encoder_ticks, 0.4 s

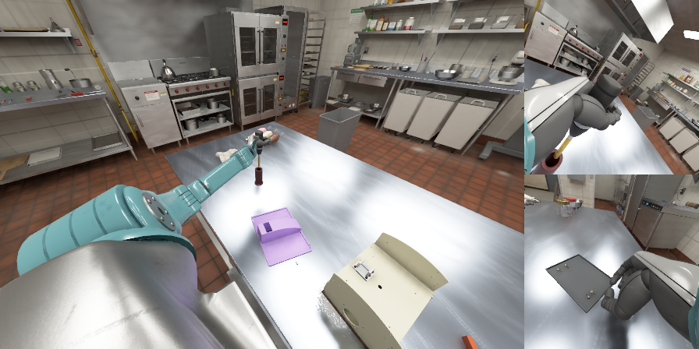R joints 73 50 -113 106 41 -99 -158, 405 -402 35, 44 -24 -87, -49 -87 0, 2, tips 17 35 106, 18 60 108, 7 43 74. L joints 21 46 3 72 -11 -20 136, 612 631 239, 97 -11 -20, -12 -99 -3, 0, tips 15 -43 123, 21 -48 124, 5 -40 122. Torso joints 319. Base. Head 51 38. Camera 118 67 627, 49 61 -62, 78 -63 0
2879,2619,759,3249,2514,920,250,2,17,35,106,18,60,108,7,43,74,2291,2570,2082,2866,1922,1822,3598,0,15,-43,123,21,-48,124,5,-40,122,319,0,0,2048,2628,2484

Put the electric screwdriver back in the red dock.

2879,2620,759,3250,2513,920,250,2,17,35,107,18,60,108,7,43,74,2306,2464,2163,2747,1816,1948,3574,0,27,-75,105,17,-14,101,6,-33,116,319,0,0,2048,2628,2484
